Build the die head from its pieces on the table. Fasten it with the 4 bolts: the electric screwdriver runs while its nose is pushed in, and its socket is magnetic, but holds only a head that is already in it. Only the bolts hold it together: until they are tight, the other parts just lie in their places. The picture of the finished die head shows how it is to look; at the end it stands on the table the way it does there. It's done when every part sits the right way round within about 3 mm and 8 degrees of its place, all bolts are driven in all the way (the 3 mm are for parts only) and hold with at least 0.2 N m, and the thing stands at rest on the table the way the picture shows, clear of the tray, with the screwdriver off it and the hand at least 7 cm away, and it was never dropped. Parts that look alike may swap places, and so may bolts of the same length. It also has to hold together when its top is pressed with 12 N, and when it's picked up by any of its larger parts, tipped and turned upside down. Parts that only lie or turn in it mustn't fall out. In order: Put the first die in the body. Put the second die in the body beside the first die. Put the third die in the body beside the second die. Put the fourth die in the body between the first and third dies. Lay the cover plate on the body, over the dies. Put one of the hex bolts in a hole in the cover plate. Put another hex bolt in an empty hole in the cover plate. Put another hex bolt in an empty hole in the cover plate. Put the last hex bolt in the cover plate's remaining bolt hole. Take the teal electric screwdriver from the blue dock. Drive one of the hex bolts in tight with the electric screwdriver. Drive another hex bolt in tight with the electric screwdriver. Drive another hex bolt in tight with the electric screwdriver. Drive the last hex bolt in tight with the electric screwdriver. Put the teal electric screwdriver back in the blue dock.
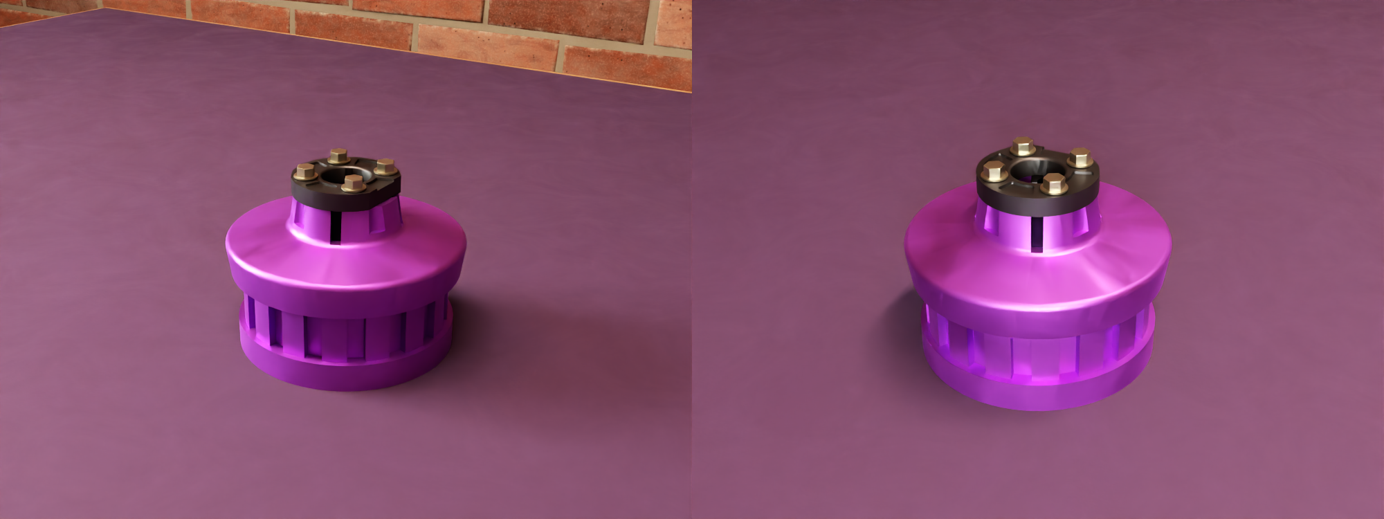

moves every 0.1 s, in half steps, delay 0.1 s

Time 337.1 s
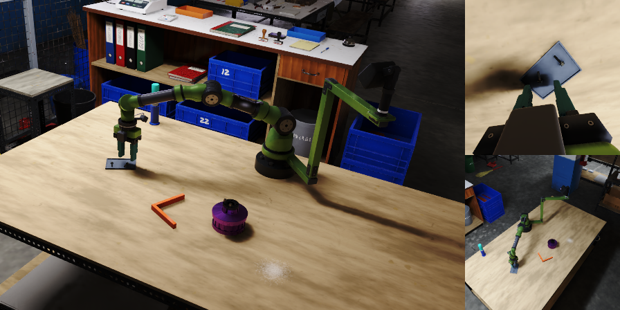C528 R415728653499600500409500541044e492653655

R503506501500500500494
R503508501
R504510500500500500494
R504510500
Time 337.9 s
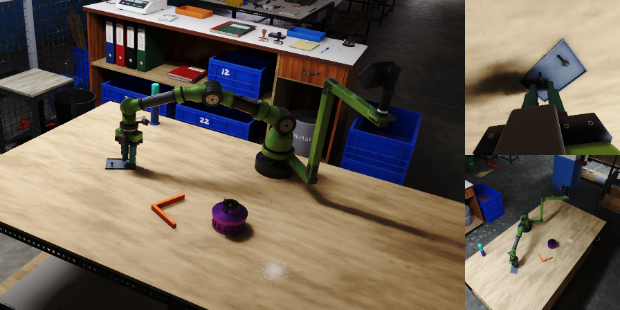C528 R416732654499600500409500541016e492653654

R500512500
R500506500
hold
R500500500500500500494
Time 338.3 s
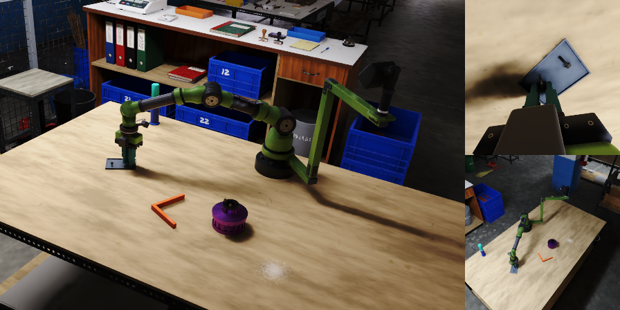C528 R416734654499600500409500541016e492654654

hold
R500500500500500500496
hold
hold
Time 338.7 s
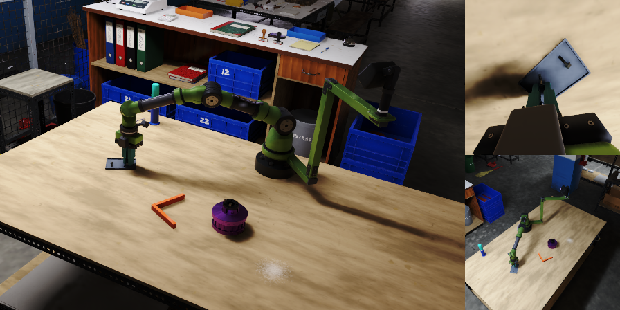C528 R416734654499600500409500541011e492654654

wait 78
R500498500
R497490499
R502478496497498502500
R512466488494492506500
R524460474489482513500e540422497
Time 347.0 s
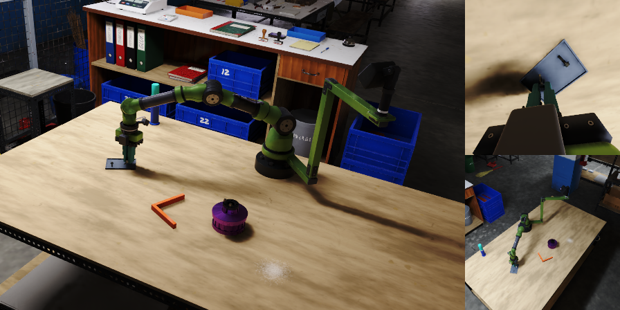C528 R417730652497600497408498538011e494649653

R540456462484472524500
R553456452479464531500
R557454444479460534500
R561454442481460535500
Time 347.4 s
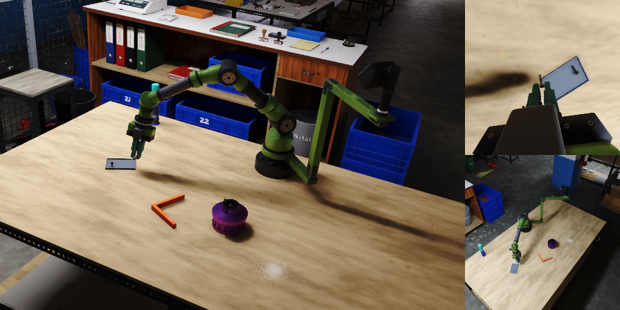C528 R427720642478595480403480516011e509627655

R564454443486460539500
R565456442487462541500
R566458439490466541500
R559466448497472537500
